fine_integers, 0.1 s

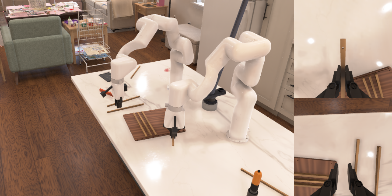R 580 -173 845, 0 0 -100, -4 -100 0, 22. L 455 266 868, 0 0 -100, 85 -52 0, 9. Camera 1141 1253 1740, -41 -77 -49, -89 46 2
58030,-17289,84482,31382,-569,-19,2194,45546,26553,86791,-27401,-15363,-23,868

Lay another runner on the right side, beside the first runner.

58034,-17285,84485,31379,-584,-26,2194,45071,21321,86632,-26602,-16704,-24,35
